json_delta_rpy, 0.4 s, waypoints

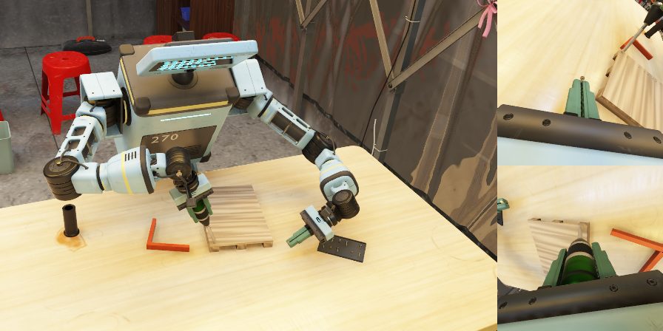R 477 -53 155, 0 37 -93, 0 -93 -37, 38. L 583 205 59, 0 -86 -50, -96 -15 25, 2. Base. Camera 1657 -544 1150, -74 40 -54, 42 90 9

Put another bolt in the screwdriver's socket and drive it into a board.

{"right": {"position": {"x": 15.8, "y": 11.6, "z": 20.5}, "grip": 0.00}, "left": {"position": {"x": -8.6, "y": -79.4, "z": 4.1}, "rotation": {"roll": 0.5, "pitch": -9.0, "yaw": -5.4}, "grip": 0.00}}
